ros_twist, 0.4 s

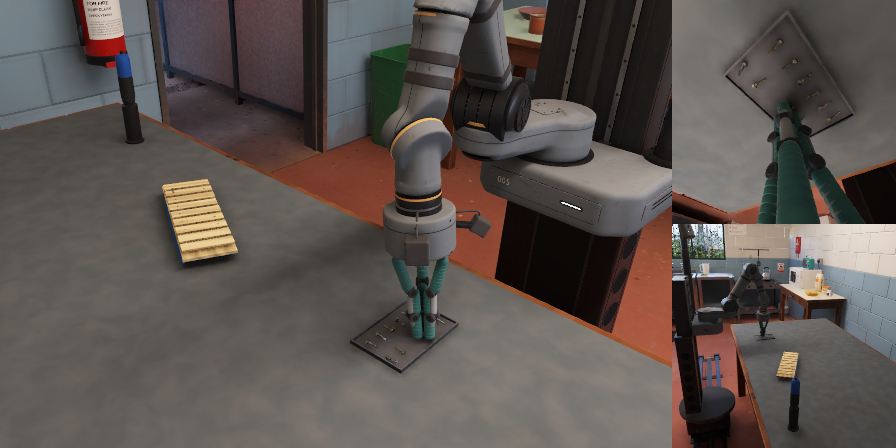R 462 56 17, -1 13 -99, 12 -98 -14, 5. Base. Camera 1069 501 612, -60 -63 -49, -73 68 1

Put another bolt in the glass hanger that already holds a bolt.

twist: {linear: {x: -0.001, y: -0.035, z: 0.041}, angular: {x: 0.08, y: 0.02, z: -0.12}}
gripper: {position: 0.000}
cmd_vel: {linear: {x: 0.000, y: 0.000}, angular: {z: 0.000}}
